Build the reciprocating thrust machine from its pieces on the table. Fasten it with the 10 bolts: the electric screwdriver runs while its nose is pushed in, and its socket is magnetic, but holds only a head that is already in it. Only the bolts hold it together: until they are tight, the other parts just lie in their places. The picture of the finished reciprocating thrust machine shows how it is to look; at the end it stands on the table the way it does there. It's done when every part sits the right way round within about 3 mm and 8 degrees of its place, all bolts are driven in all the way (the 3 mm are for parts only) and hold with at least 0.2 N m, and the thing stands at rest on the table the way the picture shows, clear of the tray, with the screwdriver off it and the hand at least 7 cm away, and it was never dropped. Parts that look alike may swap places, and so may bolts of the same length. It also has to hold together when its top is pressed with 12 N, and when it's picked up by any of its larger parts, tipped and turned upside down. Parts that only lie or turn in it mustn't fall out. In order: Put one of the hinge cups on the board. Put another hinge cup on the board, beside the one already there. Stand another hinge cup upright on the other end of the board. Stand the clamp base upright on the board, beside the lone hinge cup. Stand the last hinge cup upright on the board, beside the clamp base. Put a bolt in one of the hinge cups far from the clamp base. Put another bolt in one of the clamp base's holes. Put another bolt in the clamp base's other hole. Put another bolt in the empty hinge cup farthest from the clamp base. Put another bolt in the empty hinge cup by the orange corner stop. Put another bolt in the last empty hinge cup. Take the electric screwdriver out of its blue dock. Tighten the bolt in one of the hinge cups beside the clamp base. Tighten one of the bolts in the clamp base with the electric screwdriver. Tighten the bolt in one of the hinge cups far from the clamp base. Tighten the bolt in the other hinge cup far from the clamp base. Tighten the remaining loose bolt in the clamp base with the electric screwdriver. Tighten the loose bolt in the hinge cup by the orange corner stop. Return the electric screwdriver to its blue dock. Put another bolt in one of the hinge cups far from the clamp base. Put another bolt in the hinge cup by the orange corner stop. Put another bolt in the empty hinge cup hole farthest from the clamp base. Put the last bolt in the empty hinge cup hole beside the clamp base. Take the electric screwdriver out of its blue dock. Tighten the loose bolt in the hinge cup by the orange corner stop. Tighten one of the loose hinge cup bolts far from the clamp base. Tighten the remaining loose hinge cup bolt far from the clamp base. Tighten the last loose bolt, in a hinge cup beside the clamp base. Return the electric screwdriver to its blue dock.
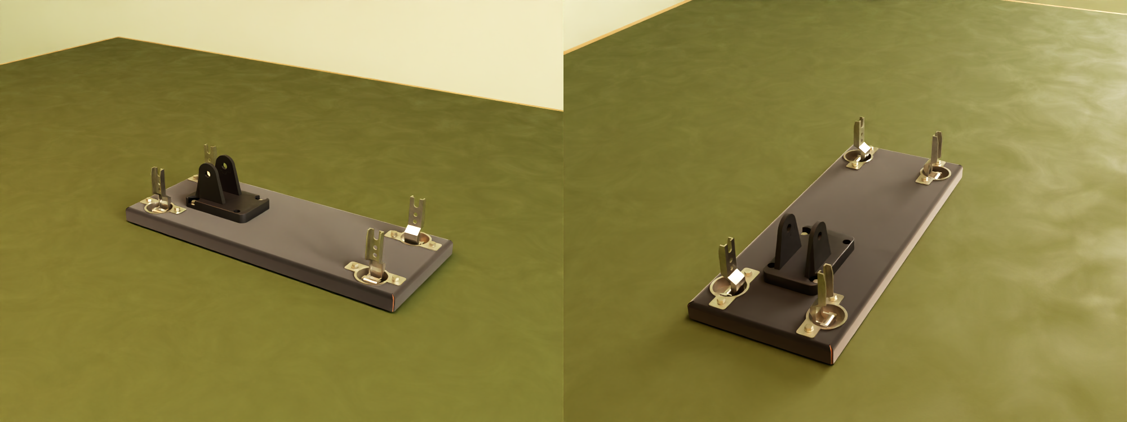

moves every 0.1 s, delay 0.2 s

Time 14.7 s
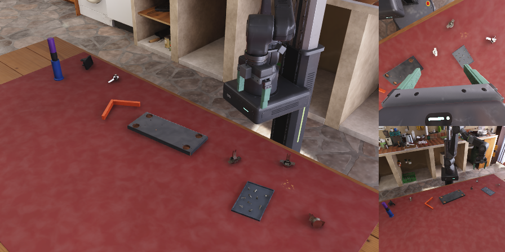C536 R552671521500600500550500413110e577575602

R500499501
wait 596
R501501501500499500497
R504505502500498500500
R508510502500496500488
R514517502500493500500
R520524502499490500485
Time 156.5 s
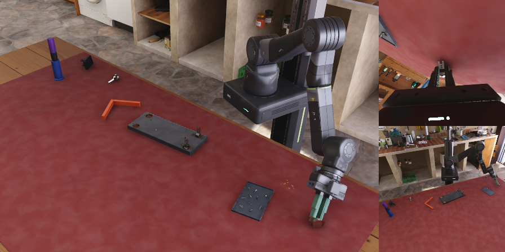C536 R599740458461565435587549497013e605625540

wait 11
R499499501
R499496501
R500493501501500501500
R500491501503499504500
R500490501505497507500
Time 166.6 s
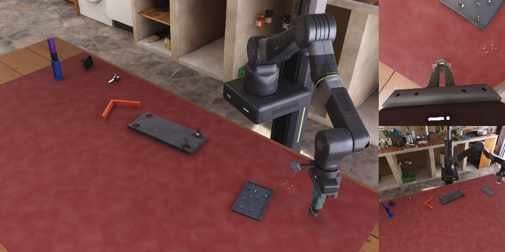C536 R596723461500600500495500600012e597619542

R468487532500514499500
R466490535500515499500
R464492536500516499500
R464492535500517499500
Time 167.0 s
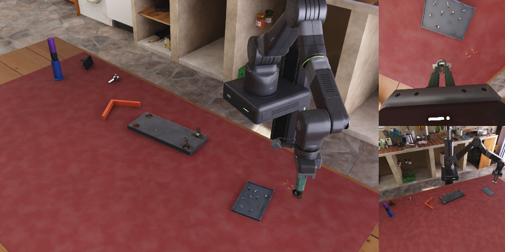C536 R585718472502600499513501599012e591609549

R465492535500517499500
R465492536500516499500
R465492536500516499500
R465493536500516499500
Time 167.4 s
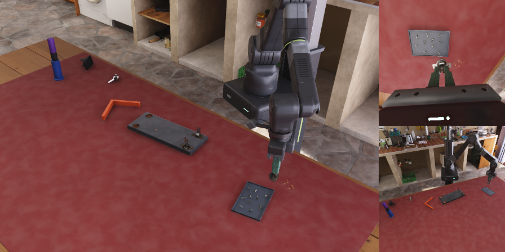C536 R567715490504600498541501591012e580596561

R465493536500516499500
R465493535500516499500
R465494536501516499500
R465496536501517499500
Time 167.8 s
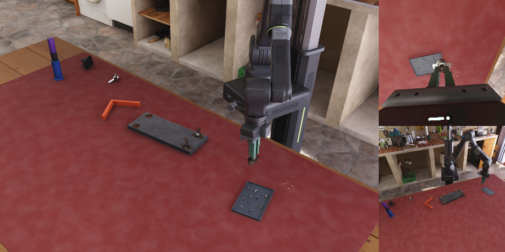C536 R551712506505600496562500578012e572589571

R465496535501517498500
R465496535500516498500
R465497536500516499500
R464497536501516499500
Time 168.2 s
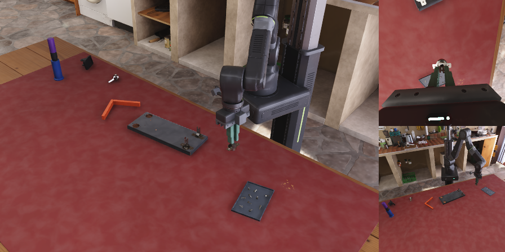C536 R538710519507600495578497562012e567586577

R464498536501516498500
R465499536501516498500
R465499536501516499500
R465500536501516499500
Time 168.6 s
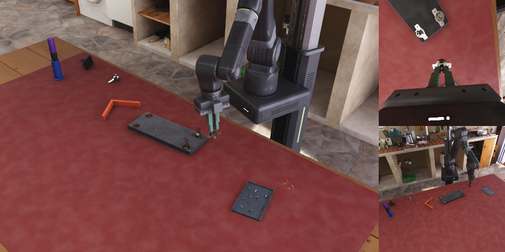C536 R522710535509599494591495541012e559583585

R465500536501516498500
R465501535501516498500
R466501535502516498500
R466502535502516499500
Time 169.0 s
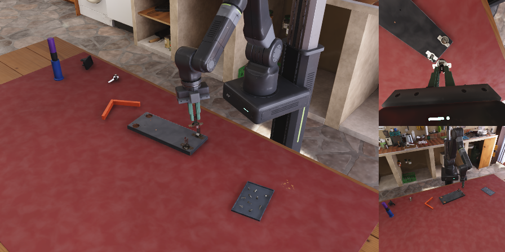C536 R506710551510599492598491517012e551582592

R465503535501517499500
R465503535501517498500
R466503535502516498500
R466504535502516498500
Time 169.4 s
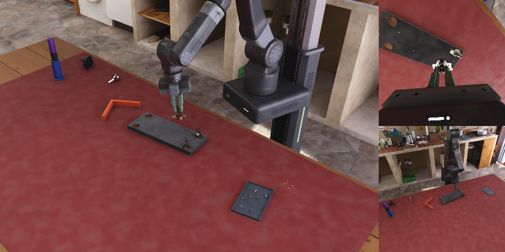C536 R489711568511599491599488488012e539584598

R466504535501516498500
R466503536501516498500
R467504535502515498500
R469506532502514498500
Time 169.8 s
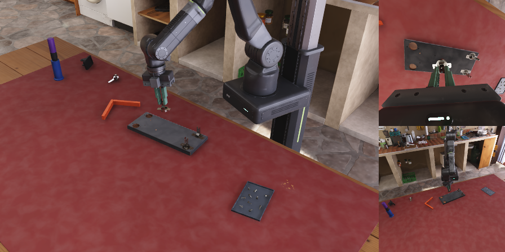C536 R475713582513599490593485467012e531587602

R474510527502512499500
R480513521501510499500
R487517514501507499500
R493519508
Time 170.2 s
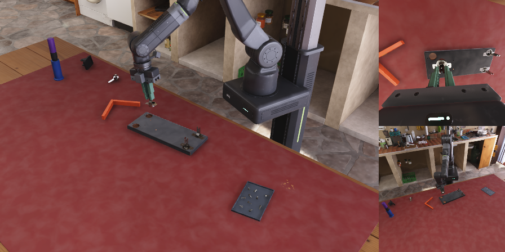C536 R463717595514599490584483449012e521592607

R498519503500501501500
R500516500
R501511500
R501506500
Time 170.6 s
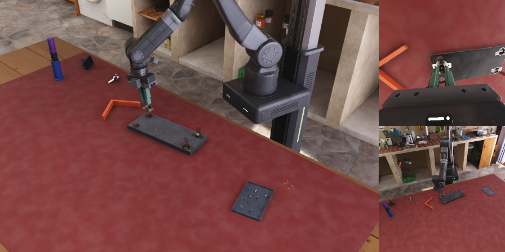C536 R459726598514599489581483444012e512598608

R501502500
hold
hold
hold
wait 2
